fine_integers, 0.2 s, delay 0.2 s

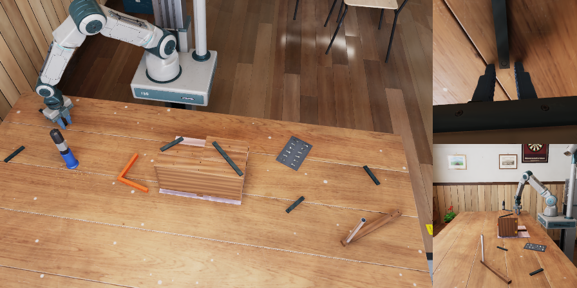R 377 -362 774, 0 0 -100, -92 39 0, 25. Base. Camera 1256 423 1937, -60 -9 -80, -15 99 0
37743,-36197,77404,17362,-26179,-3,2492,0,0,0

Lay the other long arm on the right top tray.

37131,-37532,77687,17344,-26175,12,2493,0,-1,0
